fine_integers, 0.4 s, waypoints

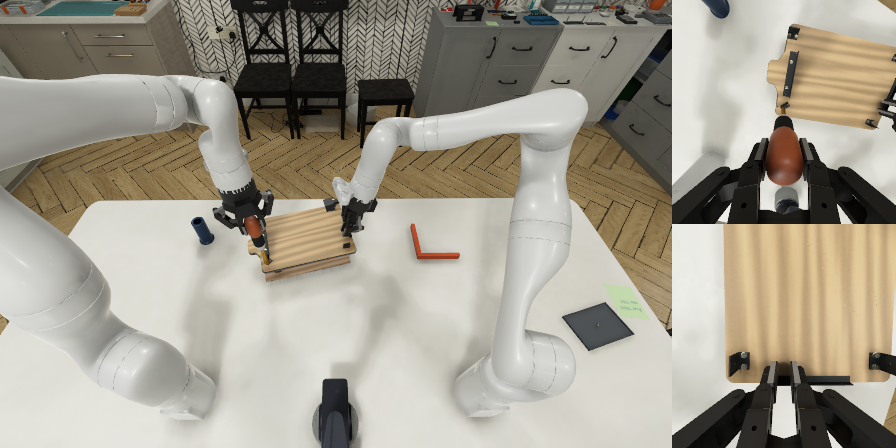R 483 -38 871, -7 25 -97, 97 25 0, 14. L 376 194 1022, 1 -4 -100, 42 -91 4, 34. Camera -84 -1 1581, 63 -1 -77, -1 -100 0
48297,-3770,87068,-17841,-23144,-2350,1417,37595,19447,102182,30291,6596,-21,3429

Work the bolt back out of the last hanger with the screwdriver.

48403,-4028,86981,-17878,-23187,-2305,1416,37624,19551,102680,30144,6581,281,0
